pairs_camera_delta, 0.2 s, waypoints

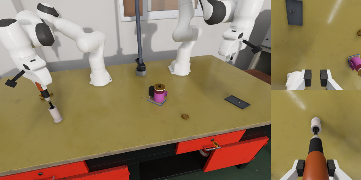R -461 -21 644, 5 82 58, -87 -25 43, 35. L 495 -167 692, 4 83 56, -84 33 -43, 14. Camera 563, -4 -83 -56

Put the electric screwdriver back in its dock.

R: position x=+2 y=+21 z=+14 rotation rx=-0.1 ry=+0.0 rz=+0.0 grip=-35 | L: position x=+0 y=+0 z=+0
